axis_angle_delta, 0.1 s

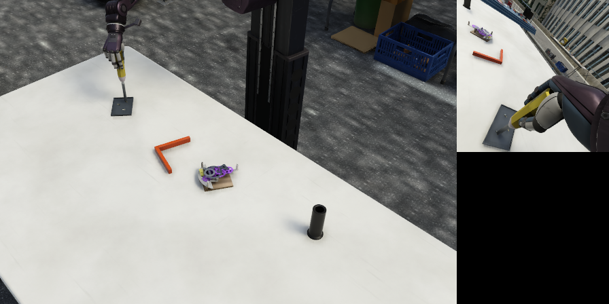R 490 -183 176, 2 13 -99, 68 72 11, 21, tips 13 13 105, 20 45 105, 5 47 105, -8 36 47, -18 35 42. Base. Camera 1091 1340 1164, -44 -61 -66, -81 58 1

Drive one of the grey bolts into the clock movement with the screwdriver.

position: -0.1 0.0 -0.1; rotation: -0.96 0.05 0.29 0.1; gripper: 0.6; thumb: 0.0 1.3 -0.1; index: -0.2 -0.4 -0.1; middle: 0.0 -0.8 -0.4; ring: 0.0 0.0 0.0; little: 0.0 -0.1 0.1
base: 0.0 0.0 0.0
